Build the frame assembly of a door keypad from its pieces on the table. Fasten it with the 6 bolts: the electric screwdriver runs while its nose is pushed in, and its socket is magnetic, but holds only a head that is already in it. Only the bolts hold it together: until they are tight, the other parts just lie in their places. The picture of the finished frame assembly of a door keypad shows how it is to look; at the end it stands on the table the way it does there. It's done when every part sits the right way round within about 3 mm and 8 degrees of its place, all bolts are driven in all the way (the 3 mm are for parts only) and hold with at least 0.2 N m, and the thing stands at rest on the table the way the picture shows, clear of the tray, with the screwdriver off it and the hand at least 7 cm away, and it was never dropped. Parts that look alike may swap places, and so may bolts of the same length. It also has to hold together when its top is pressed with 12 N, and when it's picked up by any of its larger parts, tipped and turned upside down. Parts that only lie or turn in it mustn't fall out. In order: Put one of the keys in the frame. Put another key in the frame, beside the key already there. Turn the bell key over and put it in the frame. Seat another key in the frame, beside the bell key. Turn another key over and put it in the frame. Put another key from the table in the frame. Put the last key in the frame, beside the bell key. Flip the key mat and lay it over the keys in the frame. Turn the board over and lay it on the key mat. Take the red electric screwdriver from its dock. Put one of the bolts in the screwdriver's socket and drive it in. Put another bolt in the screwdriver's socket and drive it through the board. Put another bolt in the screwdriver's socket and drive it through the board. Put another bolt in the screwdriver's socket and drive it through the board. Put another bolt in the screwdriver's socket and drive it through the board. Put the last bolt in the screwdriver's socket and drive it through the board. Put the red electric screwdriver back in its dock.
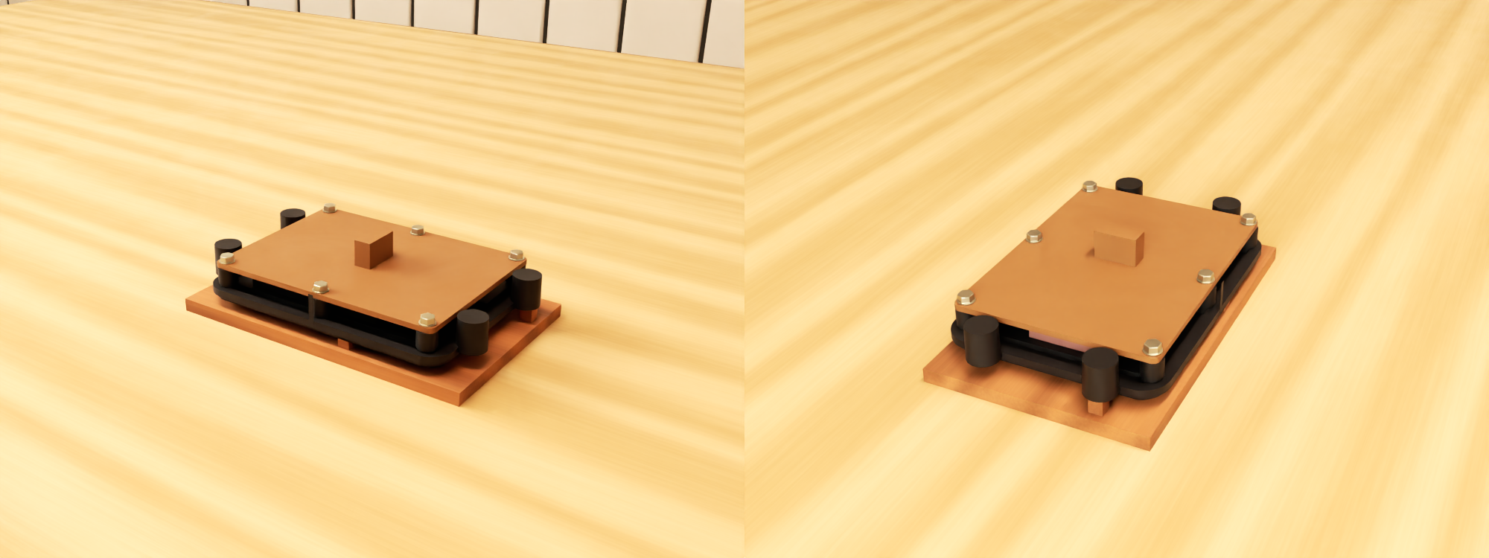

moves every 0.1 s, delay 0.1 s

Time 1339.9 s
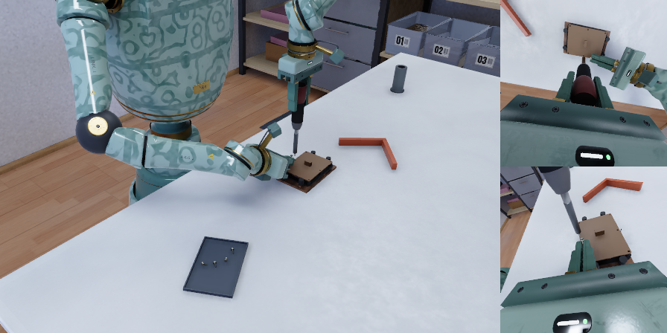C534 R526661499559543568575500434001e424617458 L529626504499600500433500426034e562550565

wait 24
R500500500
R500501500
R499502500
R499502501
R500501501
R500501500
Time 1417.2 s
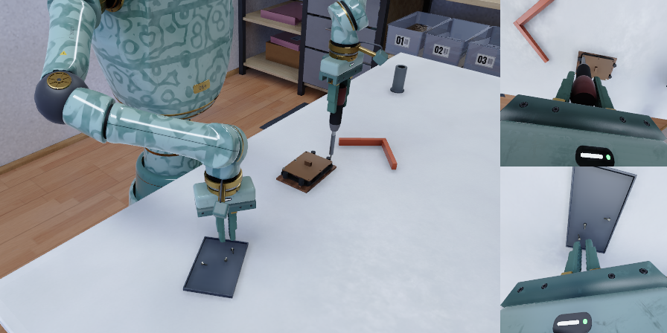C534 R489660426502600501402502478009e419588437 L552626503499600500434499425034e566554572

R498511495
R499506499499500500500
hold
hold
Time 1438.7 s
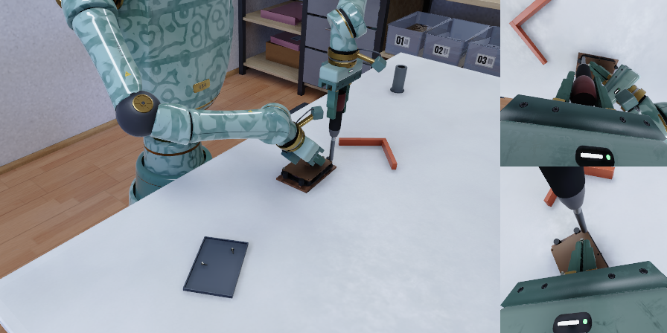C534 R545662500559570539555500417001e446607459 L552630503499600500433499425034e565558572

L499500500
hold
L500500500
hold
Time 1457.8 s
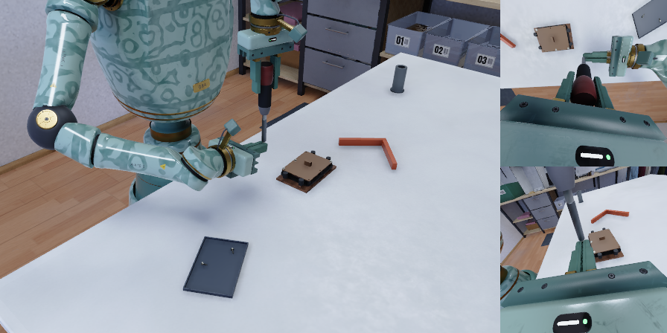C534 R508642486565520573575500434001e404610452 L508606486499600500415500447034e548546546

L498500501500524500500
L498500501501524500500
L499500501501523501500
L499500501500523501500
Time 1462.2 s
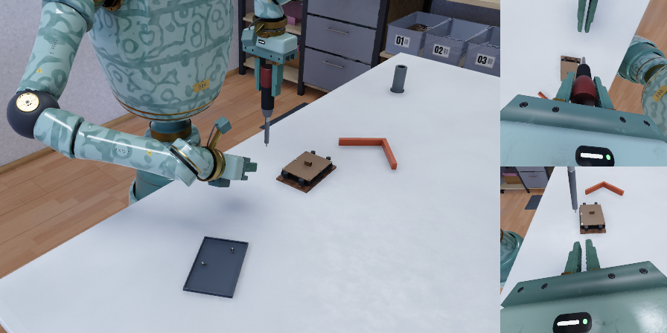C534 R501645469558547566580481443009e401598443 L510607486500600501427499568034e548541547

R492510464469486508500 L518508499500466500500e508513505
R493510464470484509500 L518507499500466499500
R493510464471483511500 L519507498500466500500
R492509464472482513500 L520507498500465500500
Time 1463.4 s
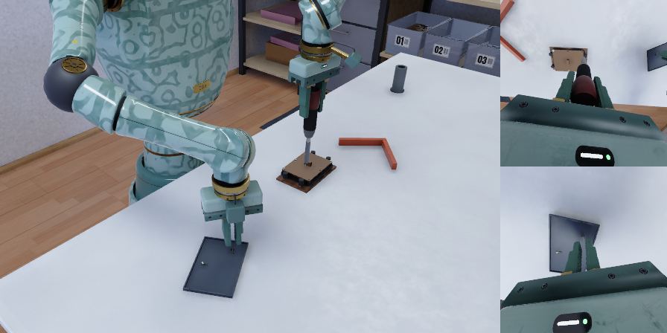C534 R492663425500600501597500524009e425582436 L534620483499600500427499432034e554554552

R500505500 L501512501499496500500
R500501501 L499508501
L499503500500500500500
hold
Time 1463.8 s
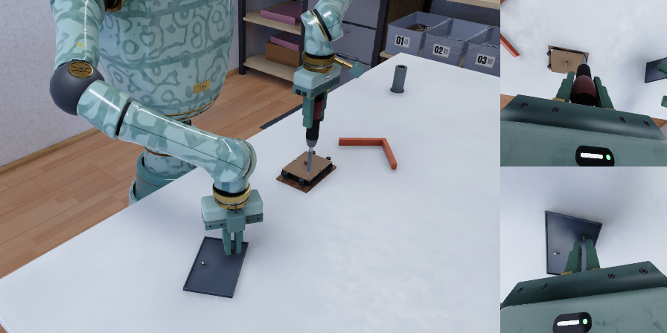C534 R492666424500600500597500524009e427583436 L535625483499600499434499425034e555558552

hold
L500499501
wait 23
R500500501500499500500
hold
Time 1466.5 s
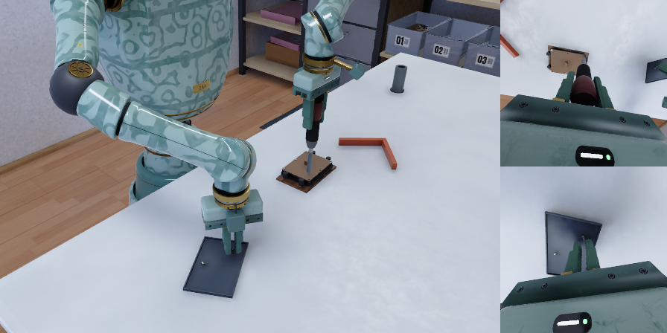C534 R492666424500600500597500524009e427583436 L535626483499600500433499425034e554558552

R500501501500498500500
R501502501500498500500
R501504501500498500500
R500504501
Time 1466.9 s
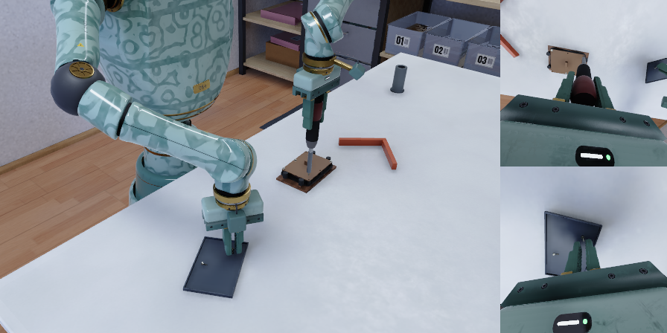C534 R492667424500600501596500526009e427584437 L535626483499600500433499425034e554558552

R499504500500499499500
R500504500
R500504500
R500503501
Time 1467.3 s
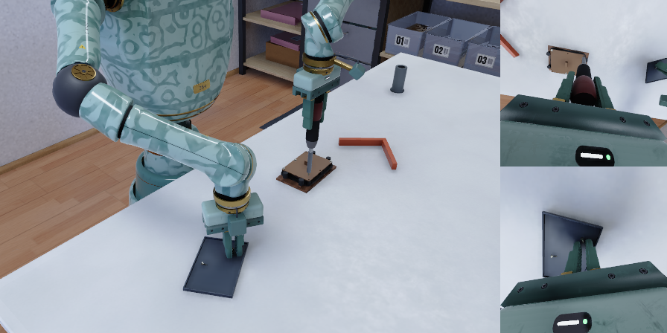C534 R492669424500600501596500528009e427585437 L535626483499600500433499425034e554558552

R500499500
hold
hold
hold
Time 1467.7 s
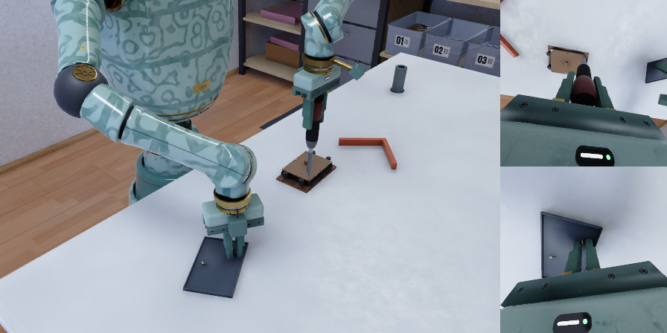C534 R492669424500600501596500528009e428585437 L535626483499600500433499425034e554558552

hold
hold
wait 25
R499500501500500500503
R499500501500500500503
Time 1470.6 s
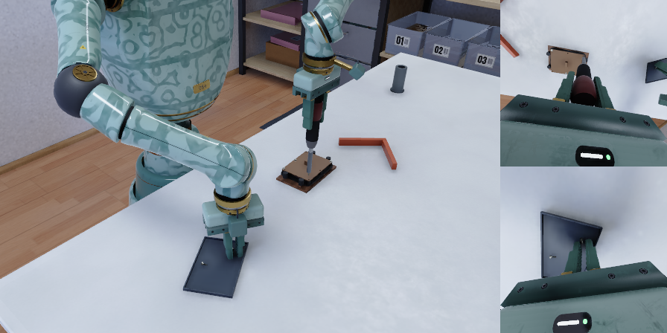C534 R492669424500600501596499528009e428585437 L535626483499600500433499425034e554558552

R500499501500500500494
hold
hold
hold
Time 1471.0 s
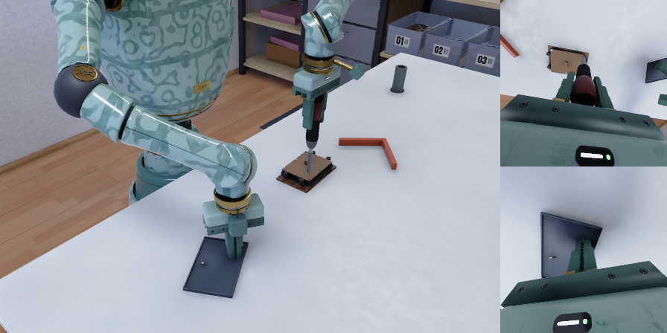C534 R492669424500600501596500528003e428585437 L535626483499600500433499425034e554558552

R499500500500500500495
hold
R499499500
R499496500
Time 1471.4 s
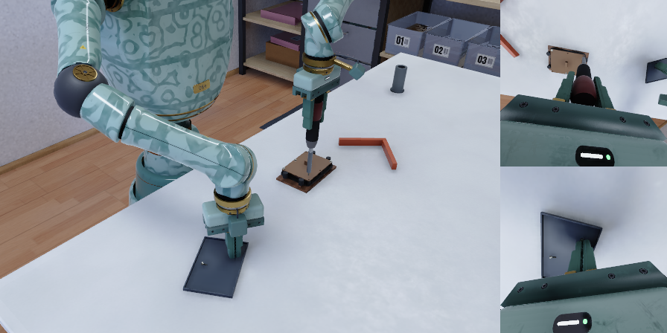C534 R492669424500600501596499528002e428585437 L535626483499600500433499425034e554558552

R500491500
R500483502
R501478504501502499500
R504476511504506497500
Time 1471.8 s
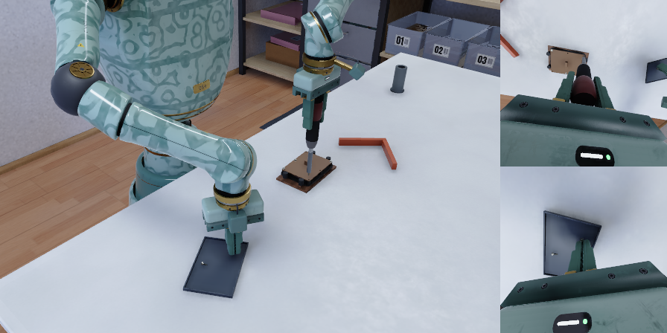C534 R492667424500600501596500528001e427583436 L535626483499600500433499425034e554558552

R509478518508509495500
R516484529512514492500
R520490538516518490500
R522495544519521490500
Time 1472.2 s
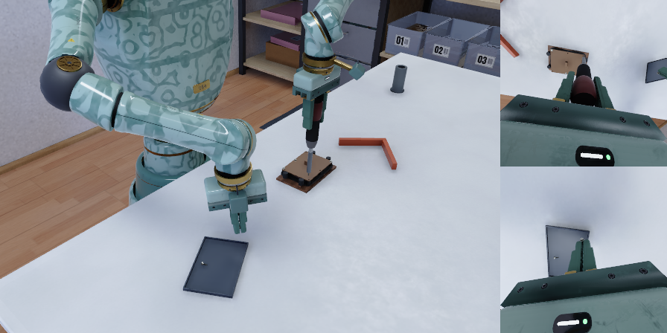C534 R495657430506599508598492518001e423581435 L535626483499600500433499425034e554558552

R523496547522522490500
R524496548523521491500
R524495547524520492500
R524496547525520493500
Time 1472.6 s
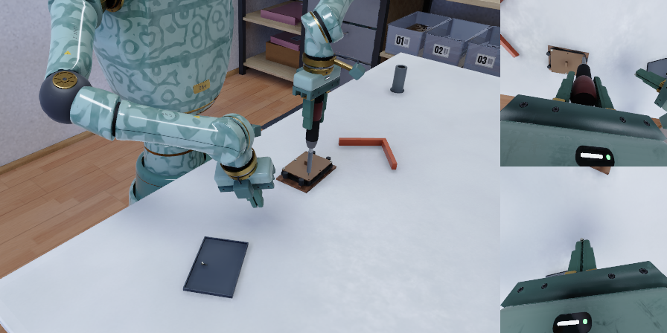C534 R506655451528590533595478478001e421589438 L535626483499600500433499425034e554558552

R524497547526519494500
R524498546527517496500
R524499544526515497500
R523501541521512498500
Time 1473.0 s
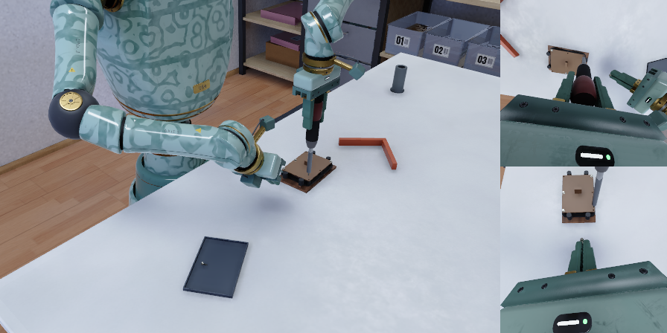C534 R515654468545573551585484450001e420600444 L535626483499600500433499425034e554558552

R521505536516508499500
R519509530510505499500
R517512523505503499500
R513511516
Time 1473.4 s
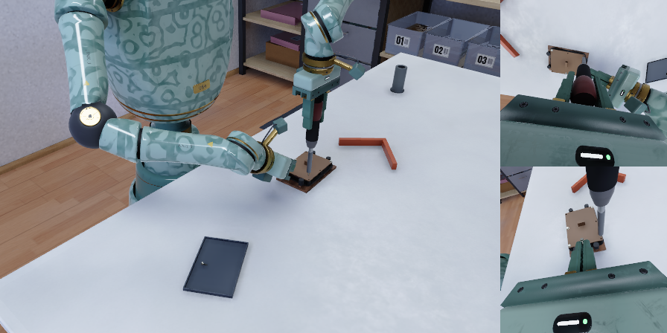C534 R525655484554556563576499435001e425610452 L535626483499600500433499425034e554558552

R509510511
R505507506
R502504503
hold
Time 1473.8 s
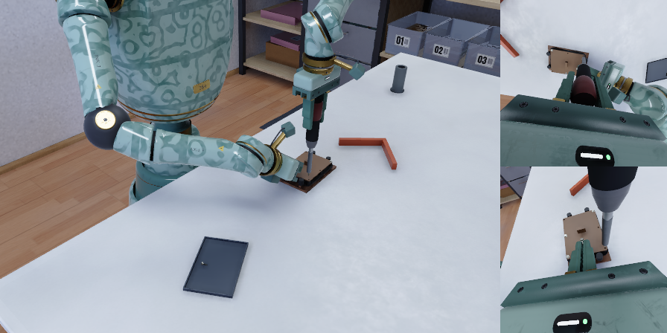C534 R530660490556554563575500434001e430613456 L535626483499600500433499425034e554558552

hold
hold
hold
hold
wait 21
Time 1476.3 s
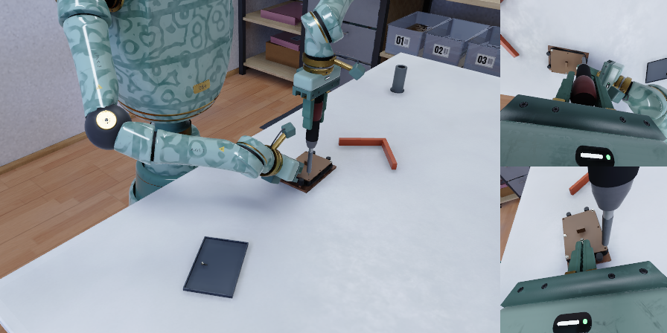C534 R530660490556554563575500434001e430613456 L535626483499600500433499425034e554558552

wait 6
R499500500
R499501500
hold
R500501501
R500502501
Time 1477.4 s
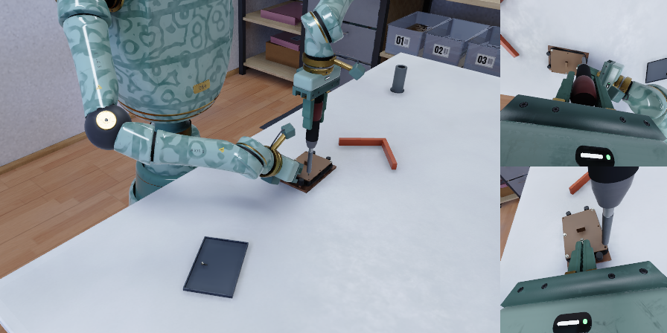C534 R530661490556554563575500434001e430613456 L535626483499600500433499425034e554558552

hold
R500501500
R500502500
hold
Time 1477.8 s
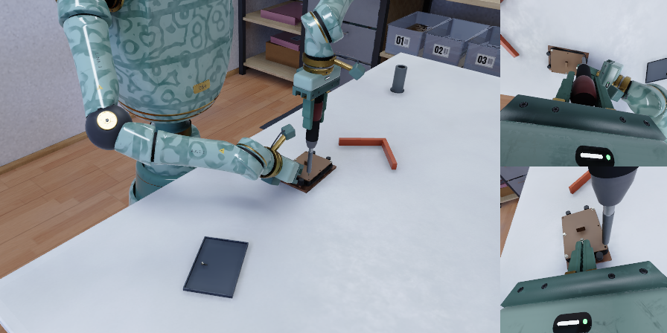C534 R530661490556554563575500434001e430613457 L535626483499600500433499425034e554558552

hold
R499502500
hold
hold
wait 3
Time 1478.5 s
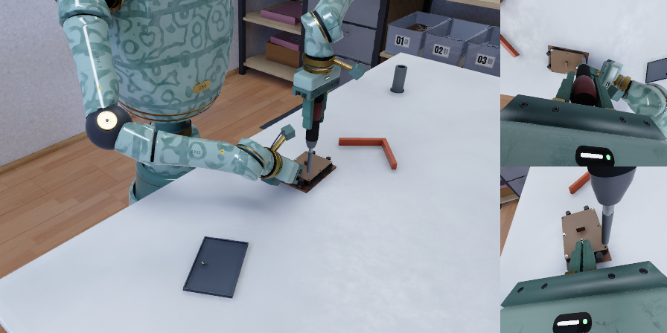C534 R530662490556554563575500434001e430613457 L535626483499600500433499425034e554558552

L500500500
R499501500 L500501500
L500502500
L500502501
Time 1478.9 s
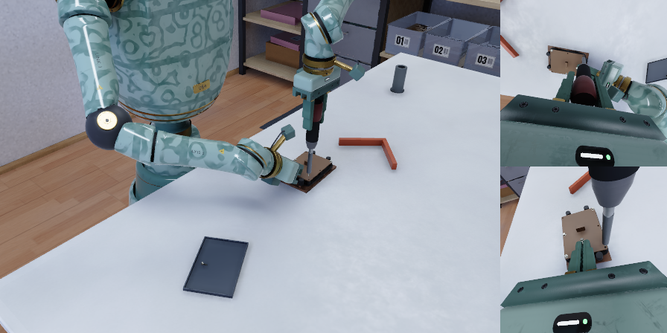C534 R530662490556554563575500434001e430613457 L536626483499600500433499425034e554559552

L500503501
L500503500
L500503500
L499503500
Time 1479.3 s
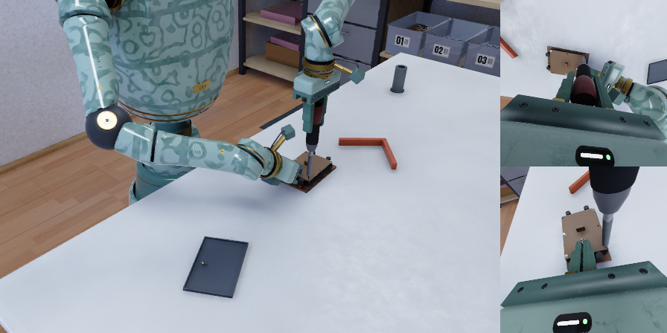C534 R530662490556554563575500434001e430613457 L536628483499600500434499425034e554560552

L499502500
L500502500
L500499500
hold
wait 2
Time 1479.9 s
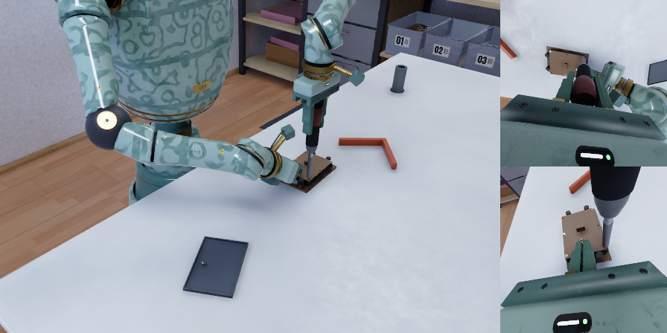C534 R530662490556554563575500434001e430613457 L536629482499600500433499425034e554560551

hold
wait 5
L501499501
L501500501
L500500501
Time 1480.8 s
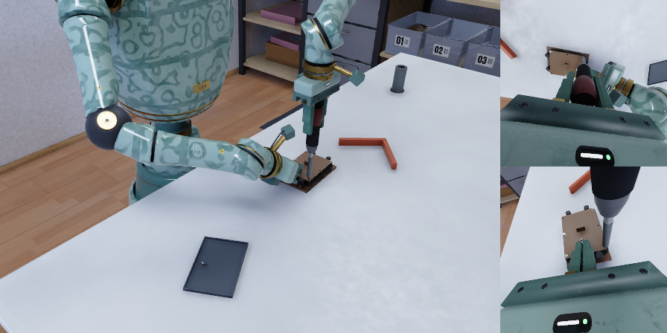C534 R530662490556554563575500434001e430613457 L536629483499600500433499425034e554560552

L499499501
L498499501
hold
L498500500
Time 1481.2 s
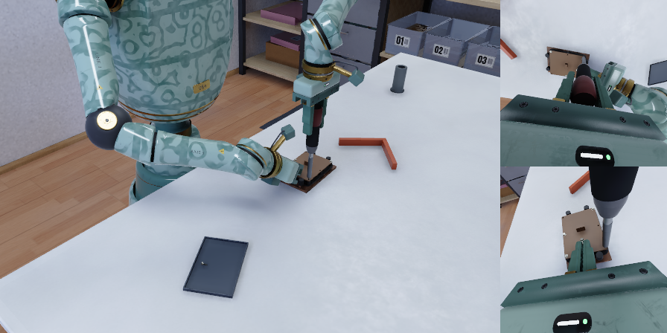C534 R530662490556554563575500434001e430613457 L536630483499600500433499425034e554561552

L499500499
hold
L500500499
hold
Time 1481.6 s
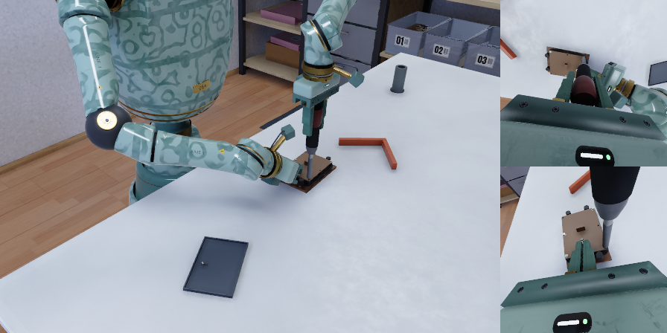C534 R530662490556554563575500434001e430613457 L536630483499600500434500425034e554561551

L500500500
hold
L499500501
hold
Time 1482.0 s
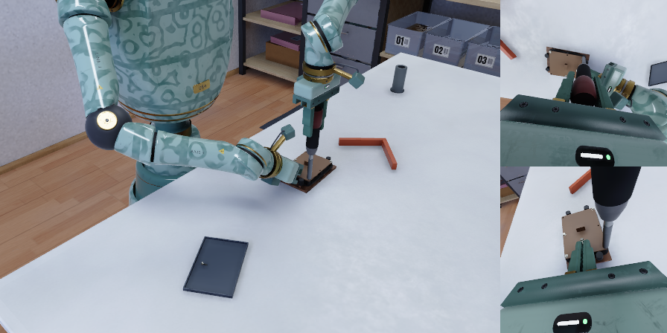C534 R530662490556554563575500434001e430613457 L536630482499600500433500425034e554561551

hold
hold
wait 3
Le499495499
hold
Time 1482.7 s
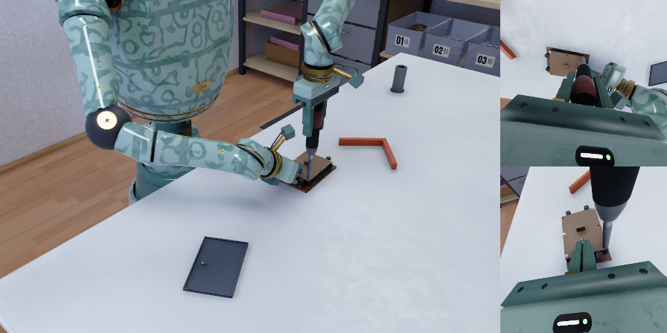C534 R530662490556554563575500434001e430613457 L536631483499600500433500425034e554561551

L499501500
L499503500
L500504500
L500504500
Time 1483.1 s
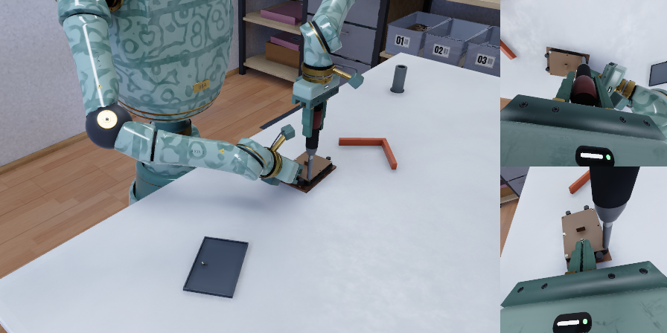C534 R530662490556554563575500434001e430613457 L536631483500600500434500425034e554560551

hold
L499504500
hold
hold
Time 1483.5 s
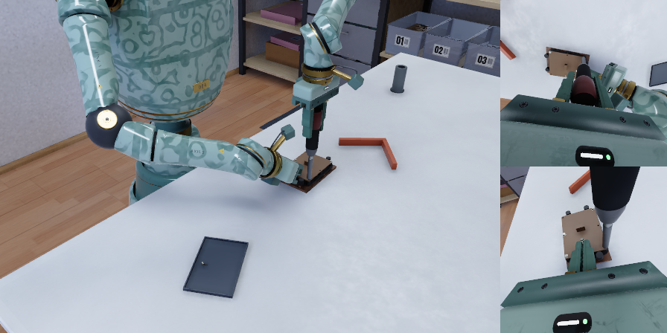C534 R530662490556554563575500434001e430613457 L536631483500600500433500425034e554560551

L500503500
hold
L500504501
hold
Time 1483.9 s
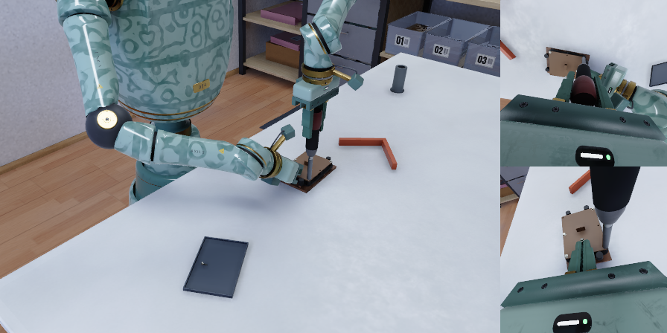C534 R530662490556554563575500434001e430613457 L536632483500600500433500425034e553560551

hold
hold
hold
hold
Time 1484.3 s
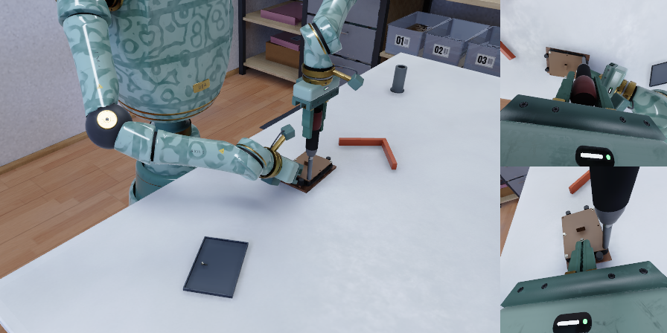C534 R530662490556554563575500434001e430613457 L536632483499600500434500425034e554560551

L499504500
hold
hold
hold
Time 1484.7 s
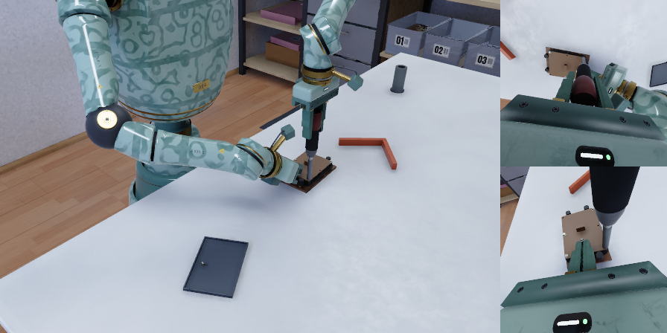C534 R530662490556554563575500434001e430613457 L536632483500600500434500425034e553561551

hold
L500504500
hold
hold
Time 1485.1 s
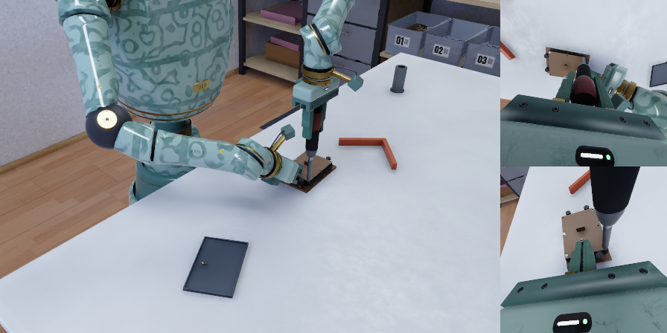C534 R530662490556554563575500434001e430613457 L536632483500600500433500425034e553561551

hold
hold
hold
L500504500
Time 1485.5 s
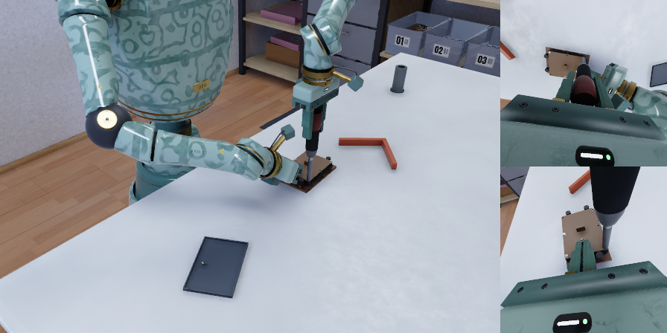C534 R530662490556554563575500434001e430613457 L536632483500600500433500425034e553561551

hold
hold
hold
hold
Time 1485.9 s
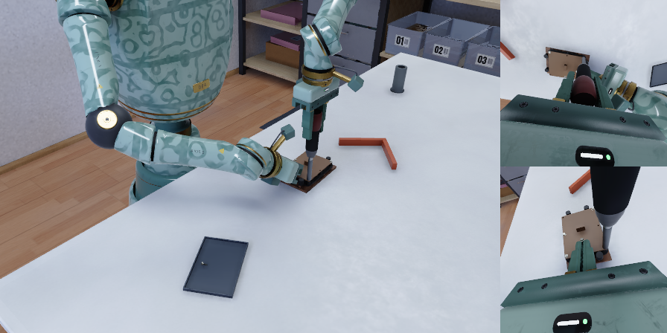C534 R530662490556554563575500434001e430613457 L536632483499600500434500425034e553561551

hold
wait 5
Le500496499
hold
hold
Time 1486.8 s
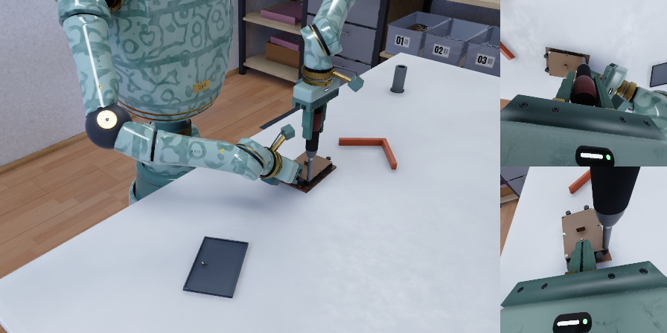C534 R530662490556554563575500434001e430613457 L536632483499600500434500425034e553560551

hold
hold
hold
hold
hold
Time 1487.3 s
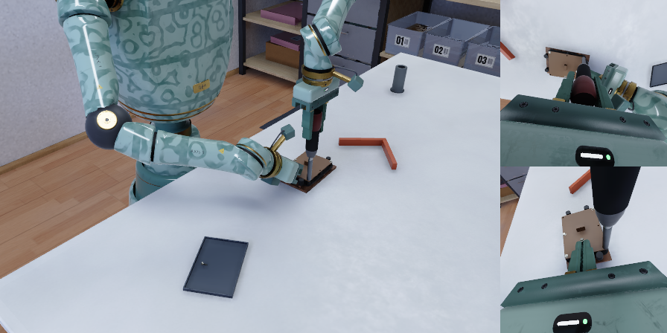C534 R530662490556554563575500434001e430613457 L536632483500600500434500425034e553559550

hold
hold
hold
hold
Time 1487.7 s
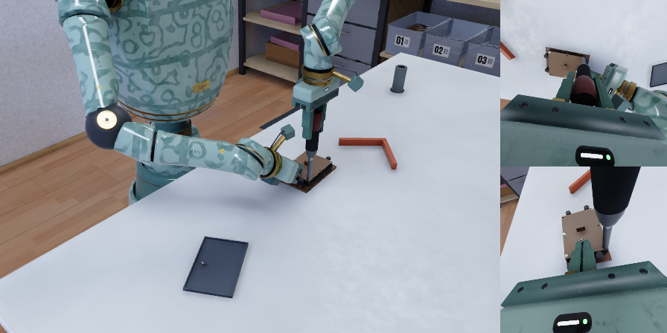C534 R530662490556554563575500434001e430613457 L536632483500600500434500425034e553559550

hold
hold
hold
hold
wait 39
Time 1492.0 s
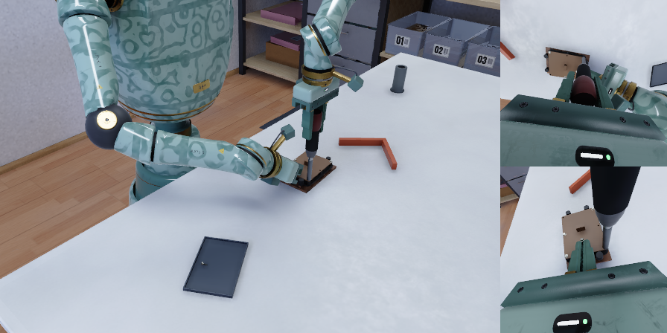C534 R530662490556554563575500434001e430613457 L536632483500600500433500425034e553559550

hold
hold
hold
L500502501
L500501501
